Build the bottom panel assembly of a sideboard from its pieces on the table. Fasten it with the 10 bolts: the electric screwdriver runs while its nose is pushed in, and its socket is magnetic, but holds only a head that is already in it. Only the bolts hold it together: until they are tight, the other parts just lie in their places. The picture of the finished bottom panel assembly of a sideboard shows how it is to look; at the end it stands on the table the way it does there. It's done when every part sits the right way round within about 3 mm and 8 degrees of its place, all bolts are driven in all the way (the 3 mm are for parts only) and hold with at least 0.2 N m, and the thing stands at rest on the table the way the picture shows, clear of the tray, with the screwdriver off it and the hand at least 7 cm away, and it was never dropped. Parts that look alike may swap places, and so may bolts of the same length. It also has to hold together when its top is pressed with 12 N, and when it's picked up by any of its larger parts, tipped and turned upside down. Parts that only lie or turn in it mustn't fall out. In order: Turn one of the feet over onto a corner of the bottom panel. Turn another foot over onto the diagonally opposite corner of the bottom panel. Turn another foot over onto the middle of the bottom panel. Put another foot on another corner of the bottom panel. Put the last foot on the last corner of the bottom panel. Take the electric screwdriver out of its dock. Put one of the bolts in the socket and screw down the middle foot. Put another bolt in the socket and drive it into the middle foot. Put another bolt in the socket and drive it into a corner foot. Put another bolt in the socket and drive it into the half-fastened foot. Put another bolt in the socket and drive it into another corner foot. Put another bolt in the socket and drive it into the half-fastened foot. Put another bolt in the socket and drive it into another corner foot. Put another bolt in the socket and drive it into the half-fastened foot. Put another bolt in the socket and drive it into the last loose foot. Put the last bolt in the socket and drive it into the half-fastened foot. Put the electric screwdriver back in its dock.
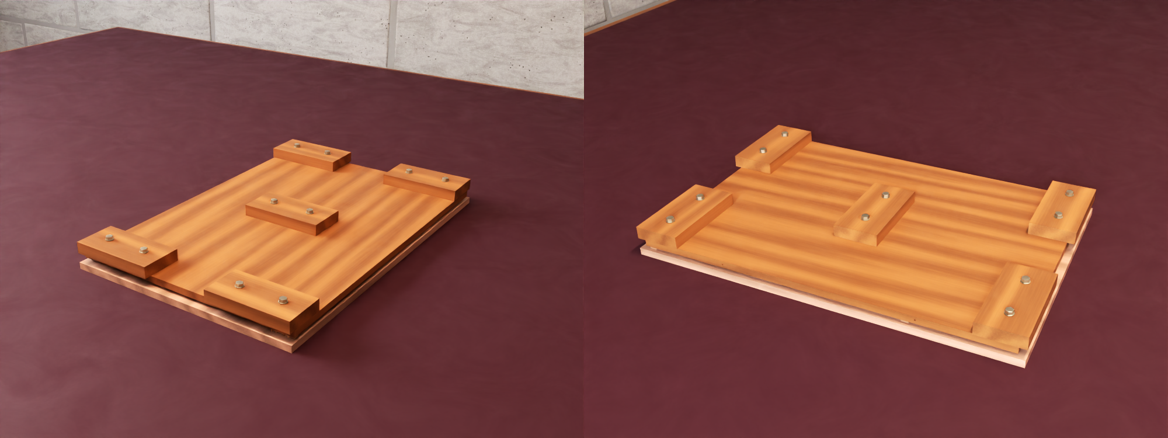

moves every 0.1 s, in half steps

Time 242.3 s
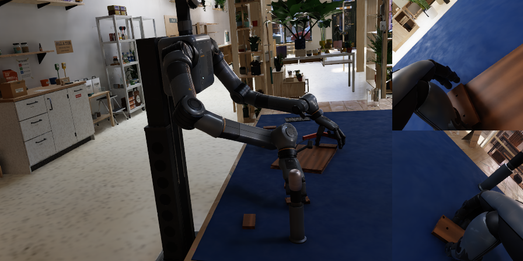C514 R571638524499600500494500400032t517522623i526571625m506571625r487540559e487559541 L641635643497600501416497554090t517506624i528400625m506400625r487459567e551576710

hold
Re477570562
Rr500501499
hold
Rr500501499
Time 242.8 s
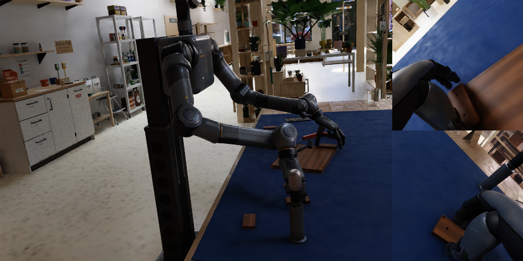C514 R571638525499600501494501400032t517522623i526571625m506571625r487542557e485568549 L641635643497600501416497554090t517506624i528400625m506400625r487459567e551576710

hold
hold
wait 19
Rm500495498
hold
hold
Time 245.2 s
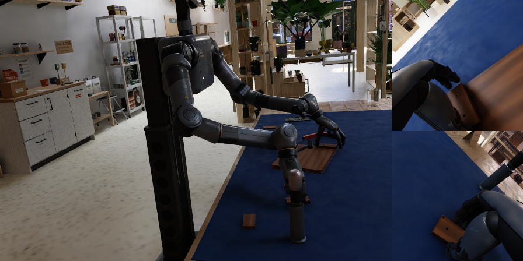C514 R571638524499600501494501400032t517522623i526571625m506571624r486543556e484568549 L641635643497600501416497554090t517506624i528400625m506400625r487459567e551576710

Rm500496499
hold
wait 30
Rt502510498
Rm500495498
hold
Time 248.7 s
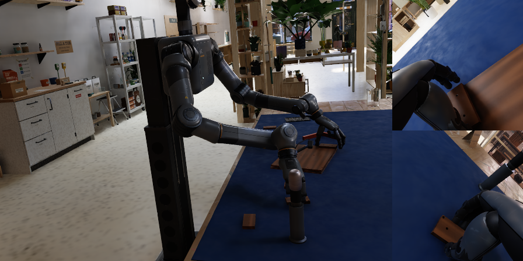C514 R571638524499600501494501400032t517522623i526571625m506571624r486543556e484568549 L641635643497600501416497554090t517506624i528400625m506400625r487459567e551576710

hold
Rt501510498m500496499
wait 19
Rt500510498
hold
hold
hold
hold
hold
hold
hold
R500496500 L500492500
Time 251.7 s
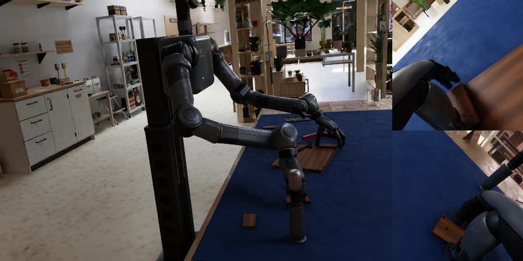C514 R571638524499600501494501400032t517522623i526571625m506571624r486543556e484568549 L641635643497600501416497554090t517506624i528400625m506400625r487459567e551576710

R500488500 L500484500
R502474499502498499500t501510498 L499470498499498503500
R500464500504496499500 L499458496497498503500t500502500i500498500m500498500
R503458503506494500500 L497452493494494507500
R507460508513490499500 L494454490492492514500
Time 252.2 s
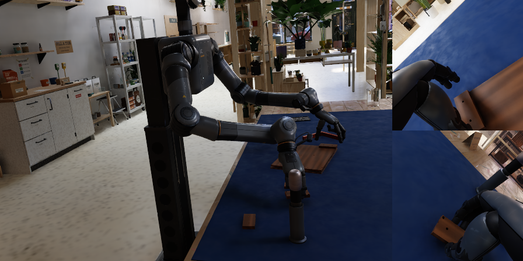C514 R571632525499600503497503400032t517522623i526571625m506571624r486543556e482566547 L640626642495600498414496552093t516508623i529398625m506399625r487459567e551575711

R511462511519486499500 L492460484488488520500
R512470515525482497500 L488468479483484524500
R515472518528480496500 L486474475481482524500
R515474518530478495500 L487474473480482527500
R516476520531476497500 L489474472481482529500
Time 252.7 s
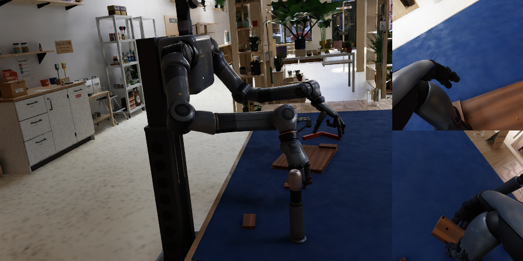C514 R574623530500597526514526404032t517522623i526571625m506571624r486543556e480563544 L637617636476595481410485540094t516508623i529398625m506398625r487459567e553575707

R516478520529478497500e501484487 L489474472483482528500
R519476521530478495500 L489474472483482528500
R519476521529478493500 L489474470483484528500
R517476521529478491500t502510499 L489470470484484530500e519488493
R515474522527478487500 L487468471485484529500
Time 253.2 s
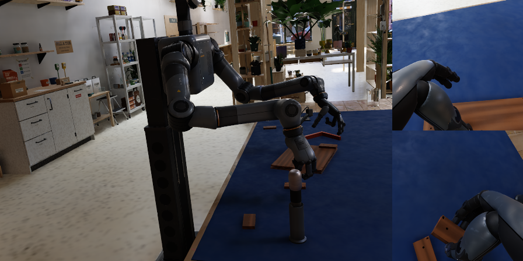C514 R579617536496586551535549420032t517522623i526571625m506571624r486543556e481560541 L634609627456581461411467530094t516508623i529398625m506398625r487459567e555573702

R515474522526480484500 L487470473486482531500
R513476523524480480500t501510498 L484470470484484532500e512488493
R514478525524482478500 L484470470486484531500e518486502
R514478527524482478500 L487470473488484530500
R514476527523482476500 L485474472487486533500e516486496
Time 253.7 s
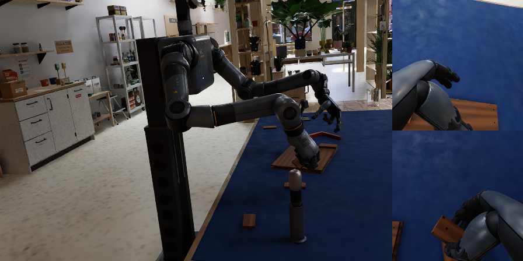C514 R583610543499573568557557441032t518522624i526571625m506571624r486543556e479561542 L630601619444560444419445522094t516508623i529398625m506398625r487459567e559570699

R516474524523482476500 L484476470488488535500
R517474521520484475500 L487472471489488534500
R517474521520486473500 L485470467489488534500e512490491
R516476524519488471500t500510498 L485470467491488533500e517488500
R516474524518492468500 L482472470491488533500
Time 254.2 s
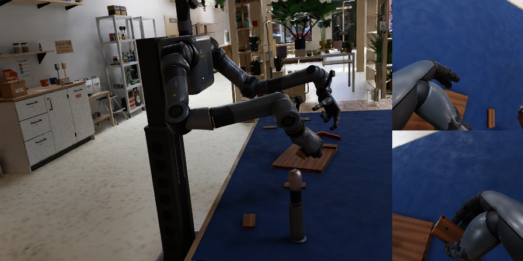C514 R587603550504558581578549461032t517522624i526571625m506571624r486543556e478565545 L625593609436534431438424521094t516508623i529398625m506398625r487459567e563567698

R514472527515496466500 L482472470492490535500e510486494
R513472529513496467500 L482476470492490535500
R513474529512498465500 L484474470492492535500e513484489
R516474530512500465500 L485474465493492537500e516482492
R518472530512502463500 L485472465494494534500
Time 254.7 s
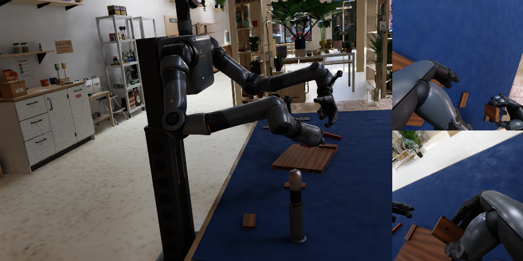C514 R592595558517544588591527469032t517522624i526571625m506571624r486543556e475571552 L621585600435507424464410523094t516508623i529398625m506398625r487459567e566563695

R518470531510504464500 L482476464495494532500e510486488
R516474530509506467500t501510498 L479480463497494527500e510488494
R515474528506510466500 L478482464499496520500e510490498
R513472529504514466500 L477488468498498511500e506492500
R513468529505518468500 L481492473498500505500
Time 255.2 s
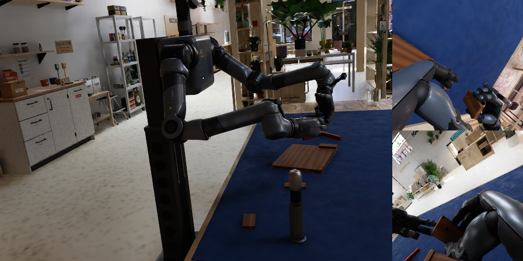C514 R597587566536529589593499463032t517522624i526571625m506571624r486543556e473578563 L616579591439490422484404525094t516508623i529398625m506398625r487459567e568560693

R514470531505520468500 L488496485
R515474533503520469500 L493498494
R516476530502518471500 L497500499
R514478527501516476500
R510484520502512482500
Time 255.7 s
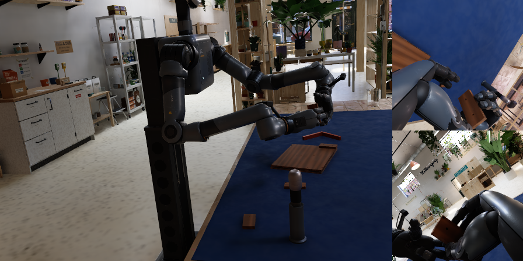C514 R602580574556515581582476447032t517522624i526571625m506571624r486543556e471584578 L614579588439490422484404525094t516508623i529398625m506398625r487459567e568560692

R507492512502506489500
R504496505 L500500500
hold
R500500500500500500500
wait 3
Rt502510498
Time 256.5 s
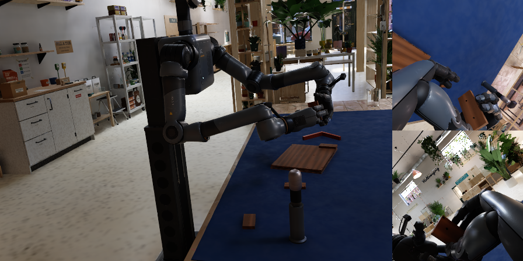C514 R603578575559511580579473445032t517522624i526571625m506571624r486543556e472585581 L614579588439490422484404525094t516508623i529398625m506398625r487459567e568560692

hold
hold
Rt501510498
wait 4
Rt500510498
hold
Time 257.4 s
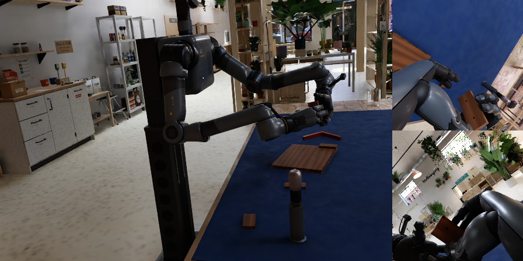C514 R603578575559511580579473445032t517522624i526571625m506571624r486543556e472585581 L614579588439490422484404525094t516508623i529398625m506398625r487459567e568560692

hold
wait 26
Rt502510499
hold
hold
Rt501510498
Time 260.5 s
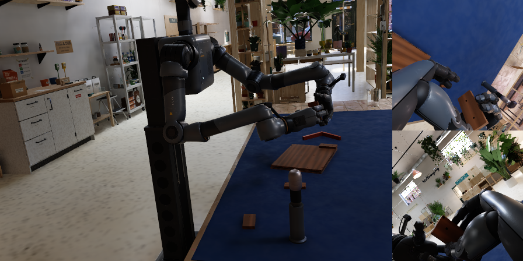C514 R603578575559511580579473445032t518522624i526571625m506571624r486543556e472585581 L614579588439490422484404525094t516508623i529398625m506398625r487459567e568560692

hold
L497500499
L495500493500498500500
Rt500510498 L488500485e501500504
L481502477501498502500e505496507
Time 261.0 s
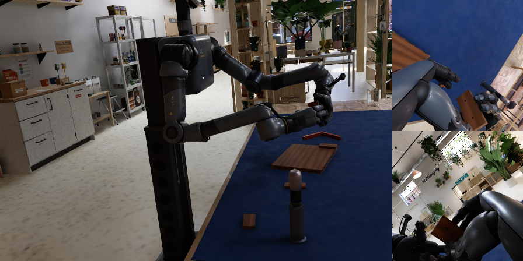C514 R603578575559511580579473445032t518522624i526571625m506571624r486543556e472585581 L613579587439490421484404525094t516508623i529398625m506398625r487459567e568560692

L478502476
L477502474t500498500i500502500m500501500
L480500476t500494500i499505500m500505500
L484498480i500505500
L489498487t500495500i500505500m500505500e503498501
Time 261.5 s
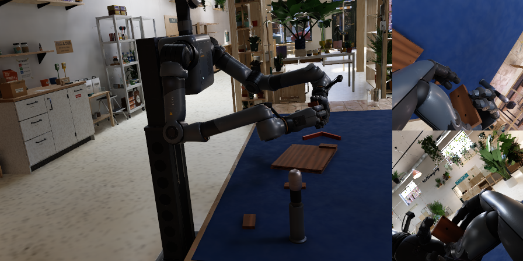C514 R603578575559511580579473445032t517522624i526571625m506571624r486543556e472585581 L608579580440489421485404525084t517503624i528403625m506402625r487459567e567561691

Lt500495500i500505500m500505500
Lt500495500i500505500m500505500
L500500500t500495500i500505500m500505500
Lt500498500i500505500m500505500
Lt500500501i500501500m500505500
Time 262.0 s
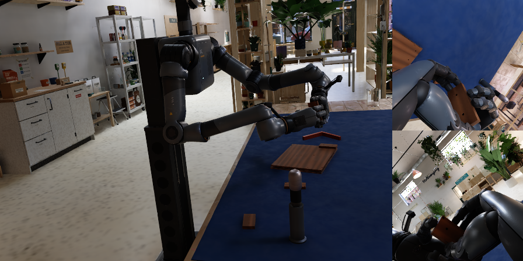C514 R603578575559511580579473445032t517522624i526571625m506571624r486543556e472586581 L607579579440489421485404525073t517499623i528409625m506409625r487459567e568560691

Lt500496500i500501500m500501500
Lt500491501i500502501m500501500r500500499
Lt501486500i500505500m500503499r500500497
hold
Rt502510498 Lm500505500r500500497
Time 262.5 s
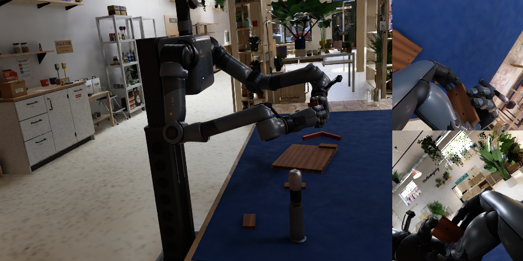C514 R603578575559511580579473445032t517522624i526571625m506571624r486543556e472586581 L607579579440489421485404525071t517497624i528409624m506409624r487459564e568560691

Lt501489500r500500497
Li500506501
Lr500500497
Lr500500497
hold
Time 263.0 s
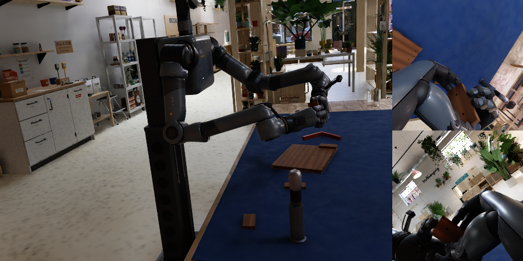C514 R603578575559511580579473445032t517522624i526571625m506571624r486543556e472586581 L607579579440489421485404525071t517497624i528410625m506409625r487459559e568560691

Lr500499497
hold
hold
Lr500499499
Rt501510498
hold
Li500505500r500499500
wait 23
Rt502510498
hold
Rt501505499i500497499m500498499
Rt500501500i500499500m500499500
Rt500499500i500501500m500501500
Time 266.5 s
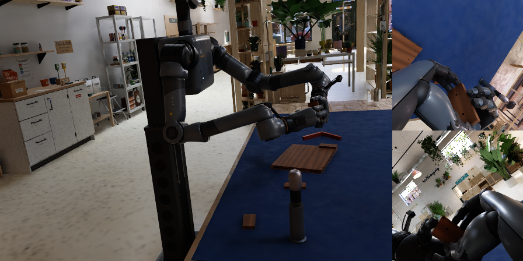C514 R603578575559511580579473445034t517521624i526571625m506571624r486543556e472586581 L607579579440489421485404525071t517497624i528410625m506409625r486457557e568560691

Rt500499500i500502500m500502500
Rt500498500i500502500m500503500
Rt500498500i500503500m500503500
Rt500492500i501508500m500508500r500499503
Rt500491500i501509500m500508500r500498506
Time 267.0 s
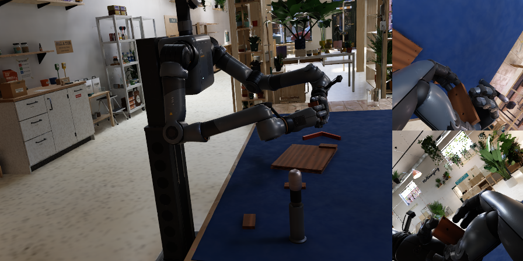C514 R603578575559511580579473445045t517516624i526578625m506578624r487542558e472586581 L607579580440489421485404524071t517497624i528409625m506409625r486457557e568560691

Rt500493500r500497507
Rr500499506
Rr500500505
hold
hold
hold
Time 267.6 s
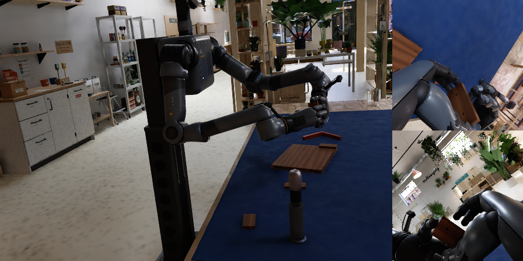C514 R603578575559511580579473445055t517511624i527582625m506582624r487540566e472586581 L607579579440489421485404525071t517497624i528409625m506409625r486457557e568560691

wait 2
R497498497 L501500502
R490498491 L504500505
R485498482496498500500t500505500i500496500m500496500 L508504510501502497500
R479502474490494497500i500498500m500498500 L510508520503504490500
R479508472486488497500t500508500i500496500m500497500r500500498 L510512526505508485500
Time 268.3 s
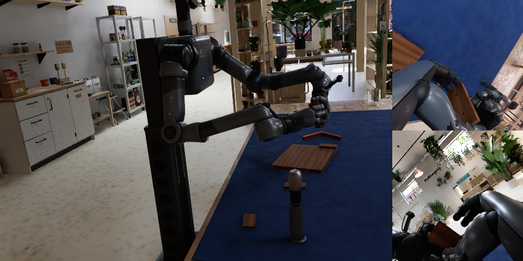C514 R600578572558513580580470447049t517514624i527580625m506580624r487540566e471585579 L608580582438492422482405524071t517497624i528409625m506409625r486457557e568560692

R480516476481484496500t501511499i500495500m500495500r500500497 L509516529507512478500e513488517
R484522480477480496500i500494499m500495499 L509520529509514473500
R488526485473476495500t500497500i500499500m500500501r500500502 L506524528510516470500
R489528489471476496500i500502500m500502500 L504526526509518469500
R488530490471476496500 L502524527509518469500
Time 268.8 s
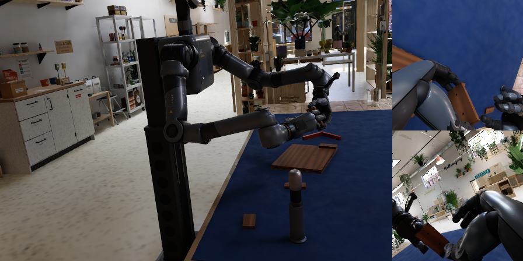C514 R595585567543529585586458471042t517519624i526576624m506577625r487540566e475582571 L610586590429515431462410520071t517497624i528409625m506409625r486457557e571557696

R488532490471476496500m500501500 L503524529511518468500
R488530490471476496500 L502526527511518468500
R488530492470474494500 L503526529511518466500
R488530492470474494500 L501528530509518467500
R490528491471476496500 L499528530509516469500
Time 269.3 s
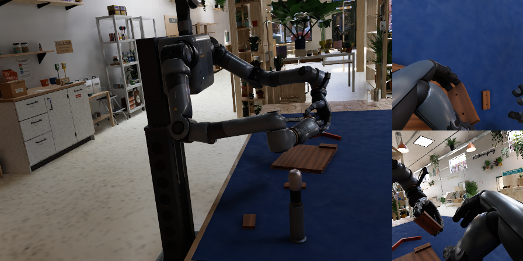C514 R591594564526551582586449504045t517516624i526578624m506578625r487540567e481579563 L610594598428543446439423520071t517497624i528409625m506409625r486457557e572557702

R490526491471476496500 L498526529511516468500
R489526494471476496500 L500526528511518468500
R486526492470476494500 L500528528509518469500
R486528492470476494500 L497528527509518469500
R488528492469476497500 L497526527511518468500
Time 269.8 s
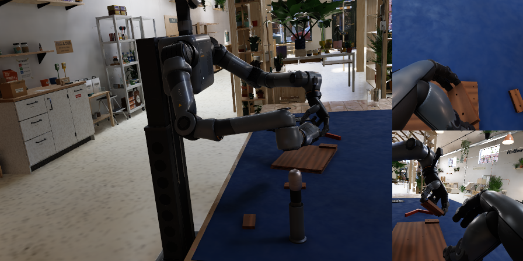C514 R588602561512571570579451536045t517516624i526578624m506578625r487540567e487574557 L610603606437568463422442524071t517497624i528409625m506409625r486457557e571557709

R488530492469476497500 L499526526511518468500
R488530492471476496500 L499526526509518469500
R486532492471476496500 L497526525509518469500
R487530494470476494500 L495526527511516466500e496498529
R486530497470476494500 L495526527511516466500
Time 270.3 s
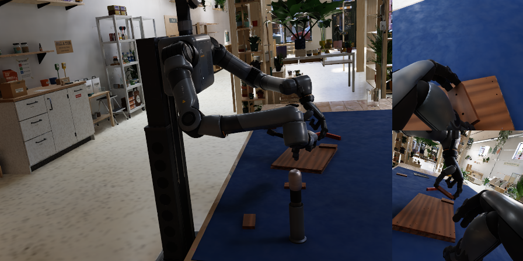C514 R584611558502587549565462565045t517516624i526578624m506578625r487540567e490571553 L610610613457588480413464533071t517497624i528409625m506409625r486457557e570558716

R488528496471476496500 L495526527509518469500
R489530494471476496500 L496528529509518469500
R490532495470476494500 L495528527509518469500
R488532496470476494500 L498528529509516469500
R485528495470476494500 L496530529510516470500
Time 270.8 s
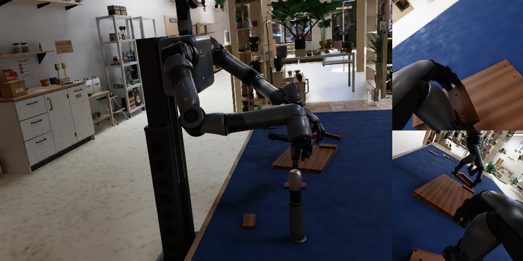C514 R581620556499597523547480586045t517516624i526578624m506578625r487540567e491569551 L610618621483598494412487545071t517497624i528409625m506409625r486457557e567559723

R485530495471476496500 L495534527509514473500
R485534495475478497500 L495538521507512478500
R490536495480484497500 L497538514505508485500
R492536497484488498500 L497536508503504490500
R496530500489492498500 L496528501500502496500
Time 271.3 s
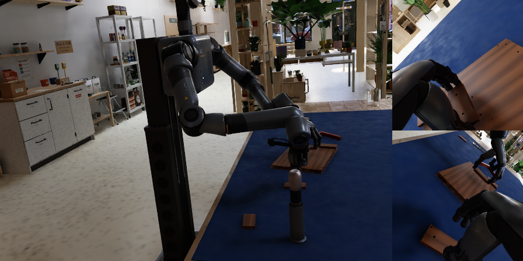C514 R578629554500600502530498595045t517516624i526578624m506578625r487540567e490569551 L609628627500600501415500553071t517497624i528409625m506409625r486457557e563562726

R497522499 L500520500
R498512501 L503510501
R500504500 L501504502
hold
hold
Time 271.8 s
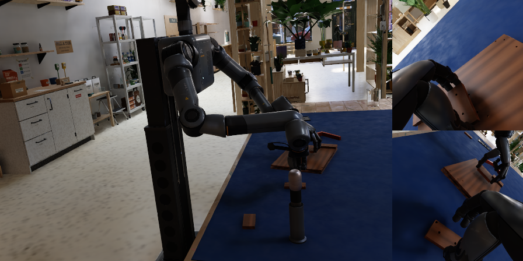C514 R578632553501600500529500596045t517516624i526578624m506578625r487540567e490569551 L609630627501600501415500553071t517497624i528409625m506409625r486457557e562563725

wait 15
Lt500489500
hold
hold
hold
hold
hold
hold
hold
Lt501489500
hold
hold
hold
hold
Lt502489501
hold
hold
hold
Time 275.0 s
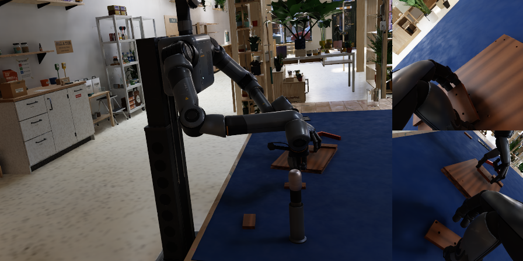C514 R578632553501600500529500596045t517516624i526578624m506578625r487540567e490569551 L609630627501600501415500553071t517497624i528409625m506409625r486457557e562563725

Lt500489500
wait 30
L499500498
hold
L499502496
L498504494
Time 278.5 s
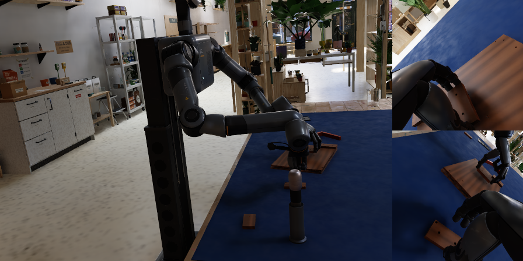C514 R578632553501600500529500596045t517516624i526578624m506578625r487540567e490569551 L609631626501600501415500553071t517497624i528409625m506409625r486457557e562563725

L497506493
L495506491
L495506491499502498500e502500493
L495506493
L498506494
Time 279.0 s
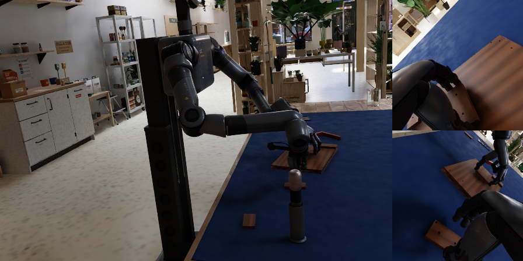C514 R578632553501600500529500596045t517516624i526578624m506578625r487540567e490569551 L608632624501600500416501554071t517497624i528409625m506409625r486457557e562564723

L496506495
L497504497
L499504498
L500504500
L500506500
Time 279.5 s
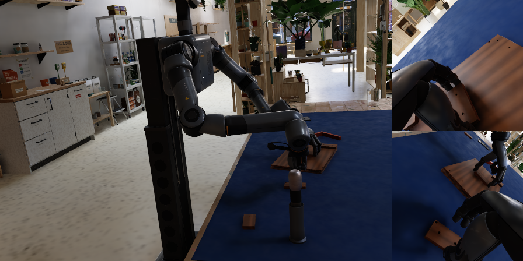C514 R578632553501600500529500596045t517516624i526578624m506578625r487540567e490569551 L608634623501600500416501554071t517497624i528409625m506409625r486457557e561565722

L500506500
L500506500
L500500500
hold
hold
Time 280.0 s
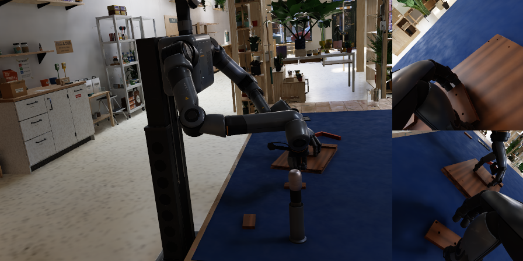C514 R578632553501600500529500596045t517516624i526578624m506578625r487540567e490569551 L608634623501600500416501554071t516497624i528409625m506409625r486457557e561565722

L501500502
hold
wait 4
Lt501494500i500503500m500503499
Lt500499500i500501500m500501500
Lt500501500i500499500m500499500
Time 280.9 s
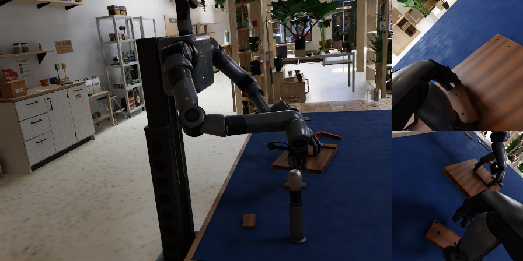C514 R578632553501600500529500596045t517516624i526578624m506578625r487540567e490569551 L608634623501600500416501554073t517498623i528409625m506409625r486457557e561565722

Lt500501500i500498500m500498500
Lt500502500i500497500m500497500
Lt500502500i500497500m500497500
Lt500505500i500495500m500495500r500501503
Lr500501505
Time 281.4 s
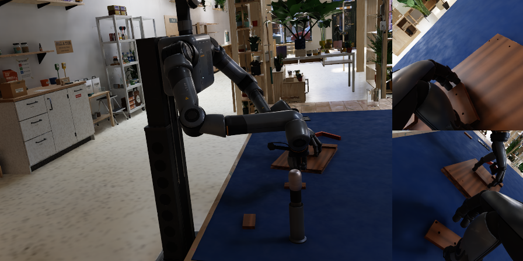C514 R578632553501600500529500596045t517516624i526578624m506578625r487540567e490569551 L608634623501600500416501554082t516502623i528404625m506404625r487457558e561565722

Li500498500m500498500r500501505
Lr500501505
Lr500501505
Lr500501504
Lr500501503
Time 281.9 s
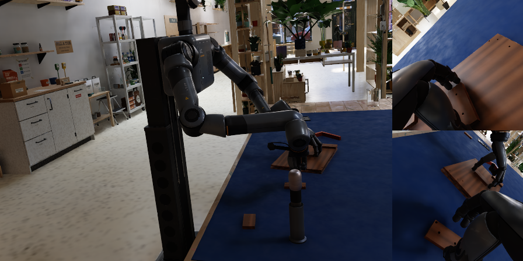C514 R578632553501600500529500596045t517516624i526578624m506578625r487540567e490569551 L608634623501600500416501554085t516504623i528403625m506403625r487459566e561565722

hold
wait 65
L500498500501500502500
L502498499
L502500499501500502500
hold
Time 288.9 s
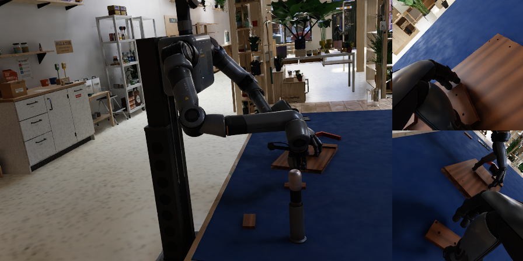C514 R578632553501600500529500596045t517516624i526578624m506578625r487540567e490569551 L608634623500600501416500554085t516504623i528403625m506403625r487460567e562565722

L500502500501502502500
L500504500
hold
L500500500
Lm500499500
